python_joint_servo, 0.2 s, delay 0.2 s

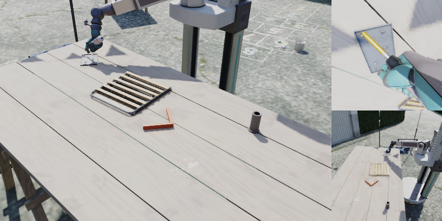R joints 41 72 103 35 -65 130, 603 -319 74, 90 15 -40, -43 28 -86, 0, tips 36 65 102, 19 31 74, 6 29 74, -8 26 69, -21 27 70. Torso joints 691. Base. Camera 1573 1208 853, -61 -56 -56, -68 73 1
arm.servo_j([0.717, 1.261, 0.103, 0.607, -1.140, 2.269])
arm.gripper.move(0.000)
arm.move_thumb(0.036, 0.065, 0.102)
arm.move_index(0.019, 0.031, 0.074)
arm.move_middle(0.006, 0.029, 0.074)
arm.move_ring(-0.008, 0.026, 0.069)
arm.move_little(-0.021, 0.027, 0.070)
torso.move(0.691)
base.move(0.000, 0.000, 0.000)

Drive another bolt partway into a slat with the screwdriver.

arm.servo_j([0.695, 1.238, 0.106, 0.497, -1.154, 2.205])
arm.move_thumb(0.034, 0.068, 0.100)
arm.move_index(0.019, 0.031, 0.065)
arm.move_middle(0.006, 0.029, 0.073)
arm.move_ring(-0.009, 0.029, 0.052)
arm.move_little(-0.018, 0.028, 0.047)
